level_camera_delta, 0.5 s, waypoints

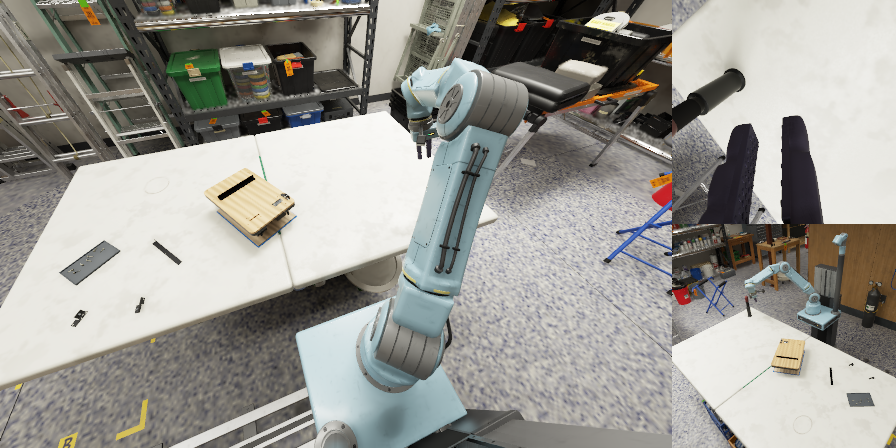R 280 433 632, 26 94 -22, -96 26 -1, 16. Base. Camera 695, 0 78 62, 100 0 0

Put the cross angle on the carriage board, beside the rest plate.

R382530487522564496500 B500500500
